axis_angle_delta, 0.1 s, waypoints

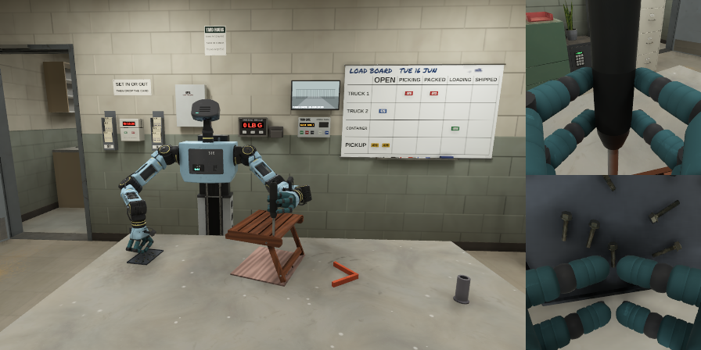R 510 -219 8, 0 0 -100, 95 -31 0, 4, tips 19 -10 109, 19 10 109, -19 10 109, -19 -10 109. L 714 400 309, 85 -53 -1, -53 -85 -1, 22, tips 19 20 130, 19 -19 130, -19 -19 130, -19 20 130. Base. Camera 1825 425 625, -98 -6 -18, -6 100 0

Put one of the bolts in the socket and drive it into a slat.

right position: 0.0 0.0 0.0; rotation: 0.03 0.31 -0.95 0.2; gripper: 0.3; thumb: 0.0 0.0 0.0; index: 0.0 0.0 0.0; middle: 0.0 0.0 0.0; ring: 0.0 0.1 0.0
left position: 0.1 0.0 -0.4; rotation: -0.58 0.82 0.04 0.6; gripper: 0.8; thumb: 0.0 -2.2 -0.9; index: 0.1 3.6 -2.0; middle: 0.1 3.7 -2.3; ring: 0.1 -3.7 -2.2
base: 0.0 -0.1 0.0
